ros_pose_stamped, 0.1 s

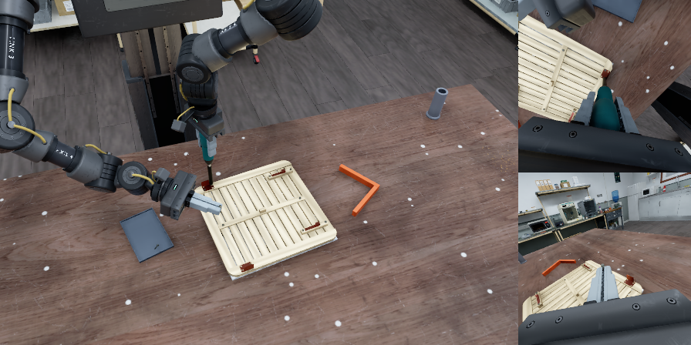R 537 33 155, 56 80 -19, 82 -58 0, 2. L 348 60 176, -1 0 -100, -94 -34 1, 34. Base. Camera 1189 -86 1007, -63 22 -74, 32 95 1
right_pose: {position: {x: 0.5368, y: 0.0326, z: 0.1549}, orientation: {x: -0.685, y: -0.356, z: -0.564, w: 0.293}}
right_gripper: {position: 0.0018}
left_pose: {position: {x: 0.3482, y: 0.0596, z: 0.1765}, orientation: {x: 0.817, y: -0.576, z: -0.002, w: 0.004}}
left_gripper: {position: 0.0344}
base: {forward: 0.0000, left: 0.0000, turn_left: 0.000}

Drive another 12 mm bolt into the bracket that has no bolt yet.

right_pose: {position: {x: 0.5366, y: 0.0325, z: 0.1551}, orientation: {x: -0.685, y: -0.356, z: -0.564, w: 0.293}}
right_gripper: {position: 0.0028}
left_pose: {position: {x: 0.3490, y: 0.0583, z: 0.1963}, orientation: {x: 0.817, y: -0.576, z: -0.002, w: 0.004}}
left_gripper: {position: 0.0004}
